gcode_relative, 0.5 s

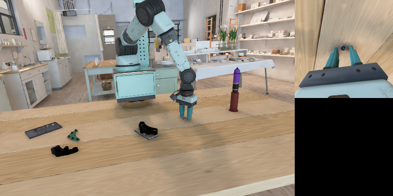R 342 219 19, -11 2 -99, -84 -54 8, 34. Camera 1149 -133 392, -94 18 -29, 20 98 -6

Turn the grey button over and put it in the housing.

G91 G1 X0.0 Y0.1 Z0.0 A-0.4 B0.3 C0.0 S26.8
